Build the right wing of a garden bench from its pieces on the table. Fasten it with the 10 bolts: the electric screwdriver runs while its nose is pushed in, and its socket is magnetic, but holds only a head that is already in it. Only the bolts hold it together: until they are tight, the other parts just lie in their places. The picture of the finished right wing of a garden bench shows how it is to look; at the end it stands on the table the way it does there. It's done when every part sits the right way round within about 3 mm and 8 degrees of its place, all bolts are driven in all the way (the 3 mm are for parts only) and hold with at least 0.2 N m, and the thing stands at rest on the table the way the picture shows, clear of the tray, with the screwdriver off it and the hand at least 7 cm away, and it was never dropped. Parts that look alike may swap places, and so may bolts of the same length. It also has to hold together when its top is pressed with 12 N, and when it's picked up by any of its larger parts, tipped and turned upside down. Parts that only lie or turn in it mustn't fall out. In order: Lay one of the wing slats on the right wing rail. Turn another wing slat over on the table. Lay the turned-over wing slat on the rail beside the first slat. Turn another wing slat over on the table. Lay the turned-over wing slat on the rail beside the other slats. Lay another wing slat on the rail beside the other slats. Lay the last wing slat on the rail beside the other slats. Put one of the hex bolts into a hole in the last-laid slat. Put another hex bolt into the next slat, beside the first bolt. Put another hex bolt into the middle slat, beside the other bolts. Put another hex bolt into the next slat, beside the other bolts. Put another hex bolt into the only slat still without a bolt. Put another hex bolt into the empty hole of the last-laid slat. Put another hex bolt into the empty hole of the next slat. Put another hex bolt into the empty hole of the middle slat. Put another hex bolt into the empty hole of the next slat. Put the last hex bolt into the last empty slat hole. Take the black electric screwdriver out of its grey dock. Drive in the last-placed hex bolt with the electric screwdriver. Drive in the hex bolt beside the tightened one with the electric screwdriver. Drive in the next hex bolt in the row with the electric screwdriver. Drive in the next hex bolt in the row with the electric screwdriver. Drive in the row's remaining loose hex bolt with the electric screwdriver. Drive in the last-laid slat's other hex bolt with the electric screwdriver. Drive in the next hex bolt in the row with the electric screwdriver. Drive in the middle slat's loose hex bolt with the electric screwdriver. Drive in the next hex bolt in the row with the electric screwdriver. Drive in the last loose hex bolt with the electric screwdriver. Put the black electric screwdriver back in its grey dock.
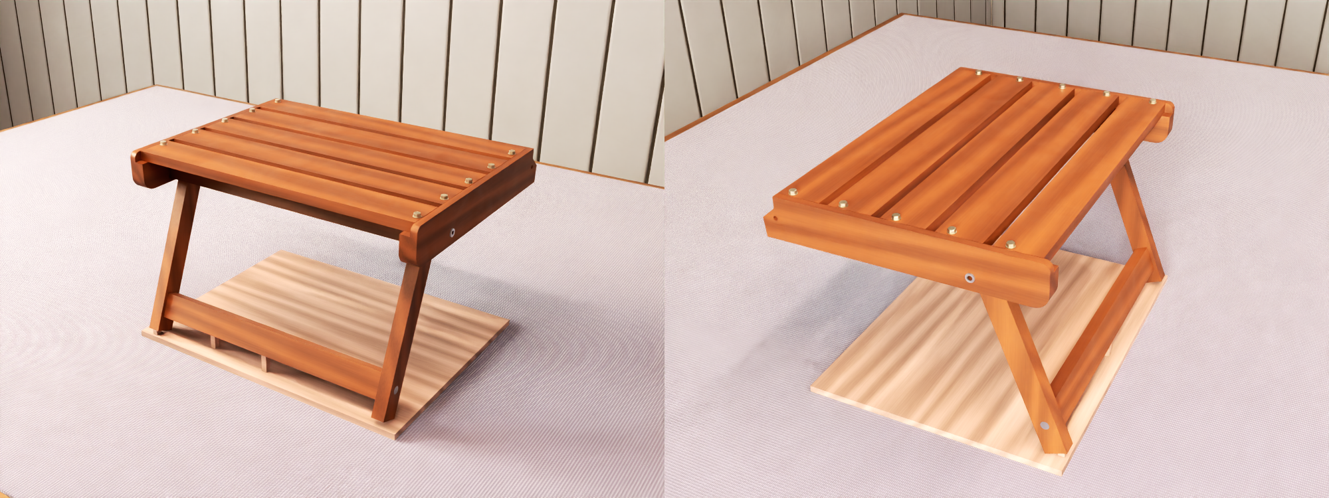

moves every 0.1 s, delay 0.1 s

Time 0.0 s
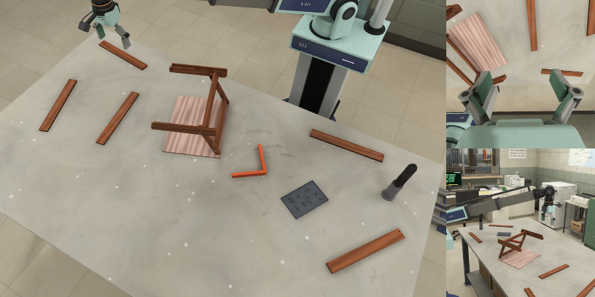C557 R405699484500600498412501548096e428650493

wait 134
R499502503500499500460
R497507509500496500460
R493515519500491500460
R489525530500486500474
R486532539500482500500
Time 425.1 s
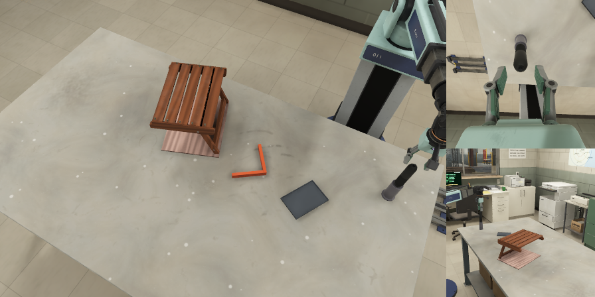C557 R650736389500600500408500539050e655681413

R500536501
R499536500
R499532500
R500524500
R501517500
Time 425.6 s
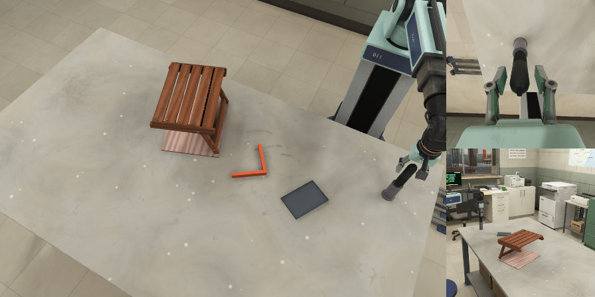C557 R650751389500600500408500539050e655693413

R501509500
hold
hold
R500500500500500500469
hold
hold
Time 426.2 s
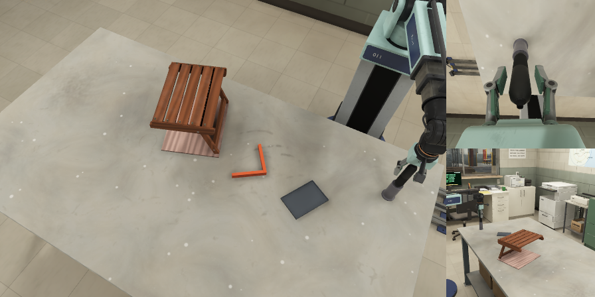C557 R650755389500600500408500540050e655697413

hold
hold
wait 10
R500499500
R500492500
R500483500
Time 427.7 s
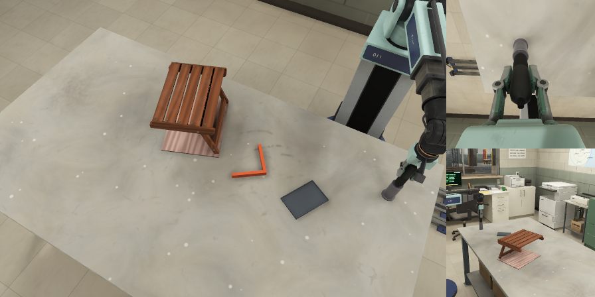C557 R650754389500600500408500540030e655697413

R500468501
R500456501
R499450501
R498450501
R491457506
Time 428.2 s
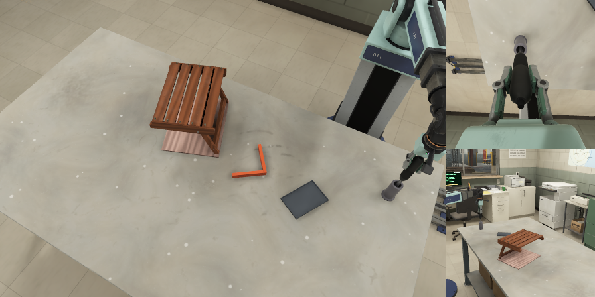C557 R650740390500600500408500539030e655685414

R482465513
R468473523
R457478531
R449482536
R446484539
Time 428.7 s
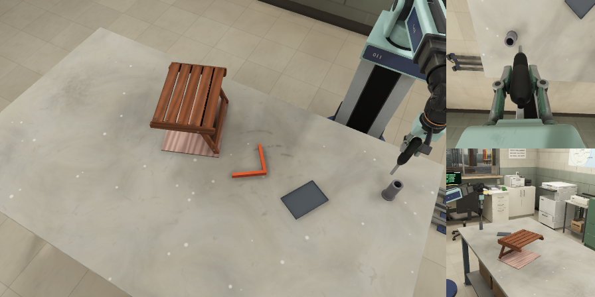C557 R640724396501600500408501539030e646672420

R447486539
R448488539
R449490538
R448491537
R449491538501500500500
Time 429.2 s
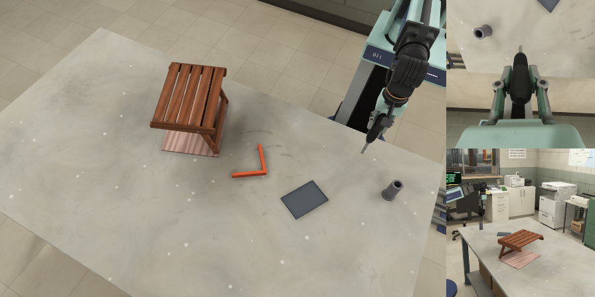C557 R618719412501600499408501539030e627668435

R449490539
R449490539
R449490539
R449491538
R448492537
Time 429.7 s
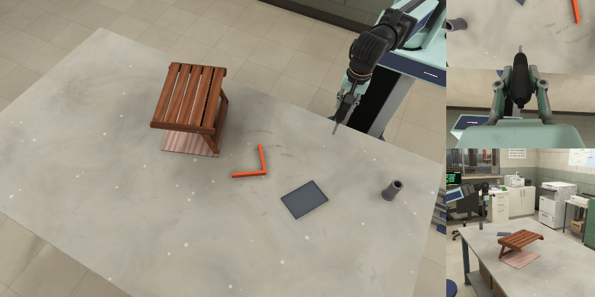C557 R593714431501600499408501539030e608664449

R447491537
R446490537
R446489538
R446488539
R447487539
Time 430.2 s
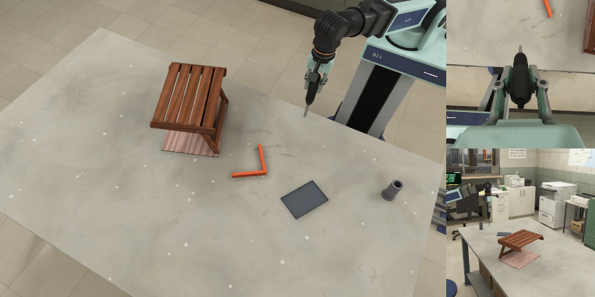C557 R569710448501600499408501539030e588661462

R447486540
R448486539
R449486538501500500500
R448487538
R447487538501501500500
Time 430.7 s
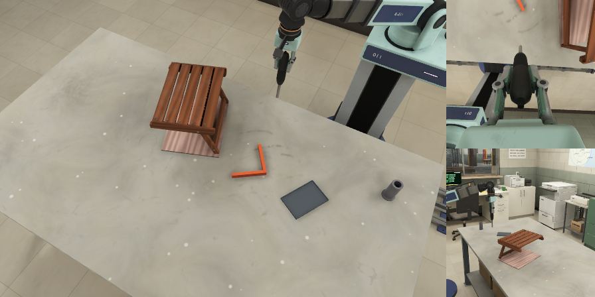C557 R547705464500600499408501539030e567655476

R447486539
R449486539
R449487540
R449489540
R448491540
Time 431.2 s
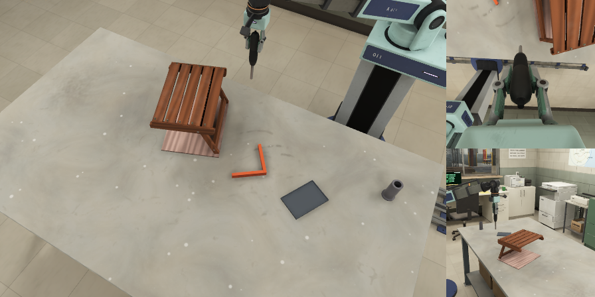C557 R521699483500600499408501540030e544650489

R449494538
R455498534
R463502528
R475506519
R486509511
